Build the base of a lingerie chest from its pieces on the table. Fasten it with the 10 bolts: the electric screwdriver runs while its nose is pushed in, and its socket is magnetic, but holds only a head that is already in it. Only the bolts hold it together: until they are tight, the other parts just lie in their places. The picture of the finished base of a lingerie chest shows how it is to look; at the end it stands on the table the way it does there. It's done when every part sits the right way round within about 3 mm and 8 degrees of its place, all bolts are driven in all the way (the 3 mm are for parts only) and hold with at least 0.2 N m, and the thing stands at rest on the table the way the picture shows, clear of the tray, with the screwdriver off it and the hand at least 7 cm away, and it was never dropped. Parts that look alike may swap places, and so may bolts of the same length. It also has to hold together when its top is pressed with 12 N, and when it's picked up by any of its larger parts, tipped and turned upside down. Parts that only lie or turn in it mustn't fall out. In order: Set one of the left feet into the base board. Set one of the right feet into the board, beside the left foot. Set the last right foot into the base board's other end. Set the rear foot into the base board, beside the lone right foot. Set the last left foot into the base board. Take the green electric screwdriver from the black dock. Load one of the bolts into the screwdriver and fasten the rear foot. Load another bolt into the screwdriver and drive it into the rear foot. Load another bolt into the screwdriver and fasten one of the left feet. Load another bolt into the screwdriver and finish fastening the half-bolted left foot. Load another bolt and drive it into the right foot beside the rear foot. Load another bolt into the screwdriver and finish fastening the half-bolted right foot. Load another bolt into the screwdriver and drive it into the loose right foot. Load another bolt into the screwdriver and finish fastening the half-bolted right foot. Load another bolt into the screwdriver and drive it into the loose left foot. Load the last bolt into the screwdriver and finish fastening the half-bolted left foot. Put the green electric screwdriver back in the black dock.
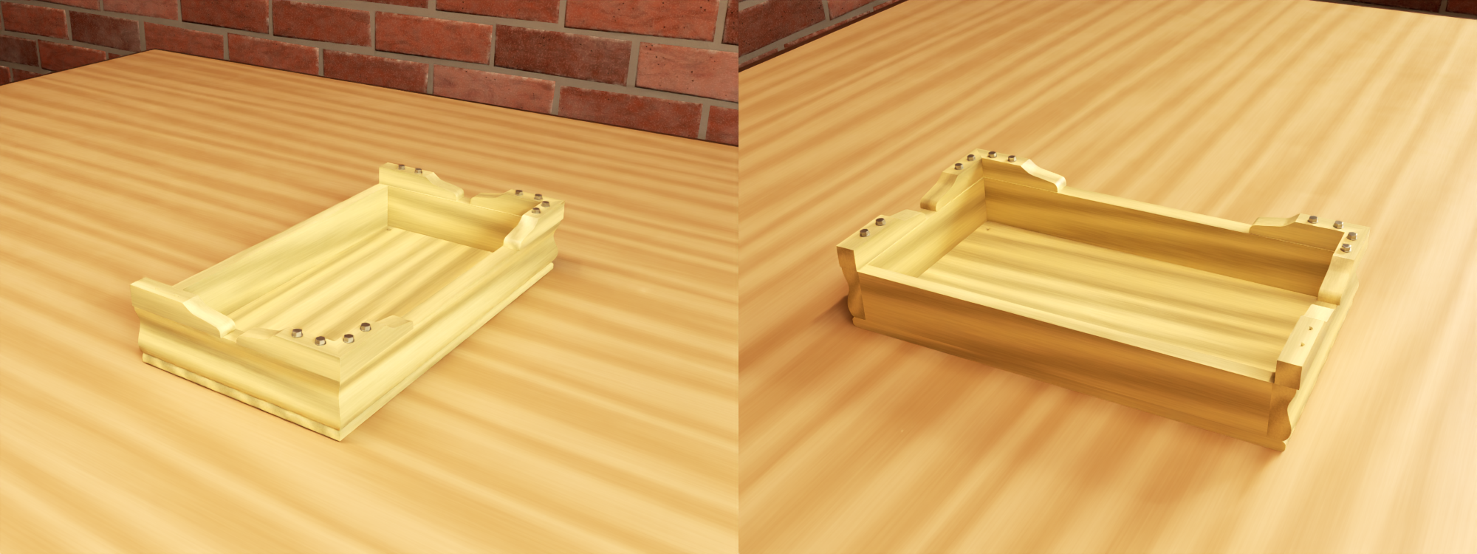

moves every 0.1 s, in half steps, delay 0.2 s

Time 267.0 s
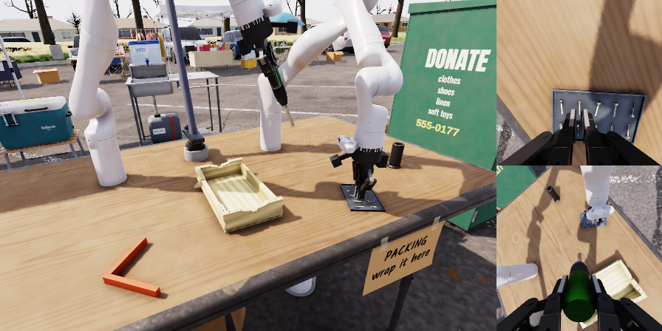C525 R516526437536592516486523404033e417448458 L577606421500600500503500600009e578475480

L500510500
L500508500
L500506500
hold
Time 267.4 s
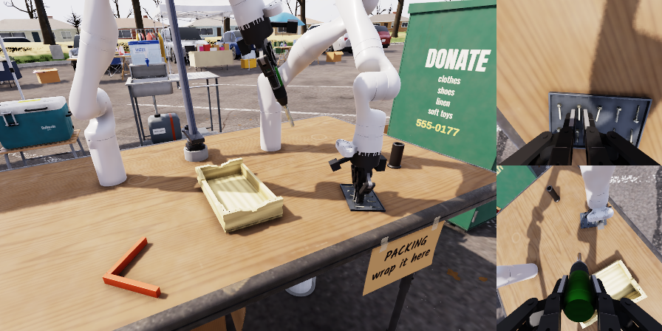C525 R516526437536592516486523404033e417448458 L577609421500600500503500600009e578476479

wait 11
L500504500
L500502500500500500495
L500502500500500500495
L500502500500500500492
L500502500
hold
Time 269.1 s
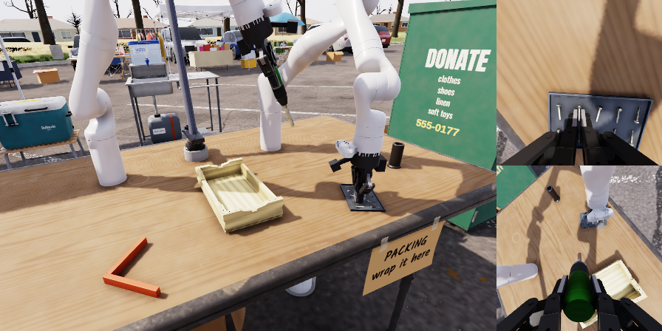C525 R516526437536592516486523404033e417448458 L577609421500600500503500600002e578476479

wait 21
L500498500
L500490500
L498476501499498502500
L497464503497498503500
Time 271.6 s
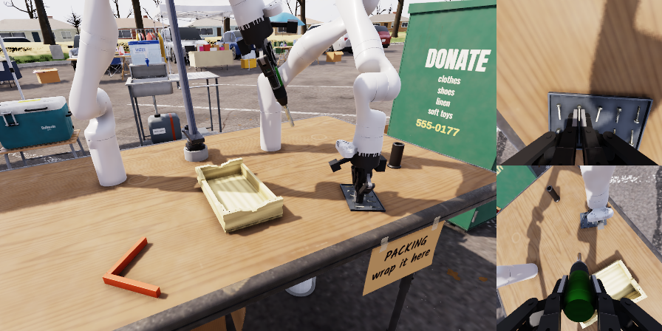C525 R516526437536592516486523404033e417448458 L577609421500600500503500600002e578476479

L490458514495494511500
L481454523492490521500
L471454533488486532500
R500498500 L462454543488482542500
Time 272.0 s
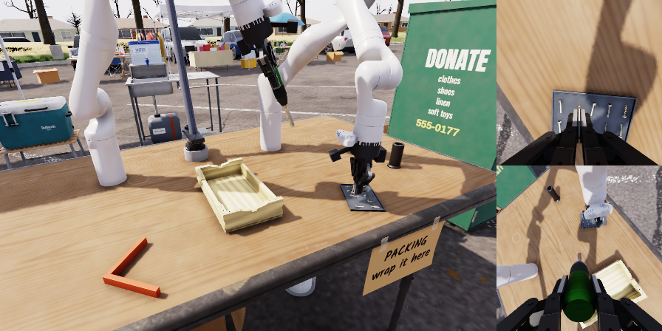C525 R516526437536592516486523404033e417448458 L575601423495600497500503600002e579472484

L456456550488478549500
L454454551487478552500
L451454552488480555500
L451452552490480555500
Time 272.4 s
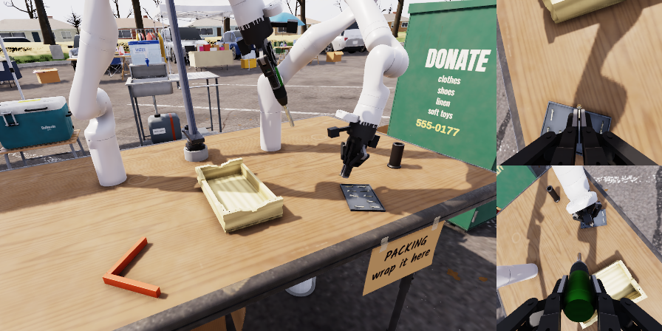C525 R516526437536592516486523404033e417448458 L566591432469594485484510598002e589470504

R505502504 L451452552492480556500
R514506508501498498500 L451452552491482558500
R527514516 L457456548492486554500
R536520521499498498500 L463462541497488547500
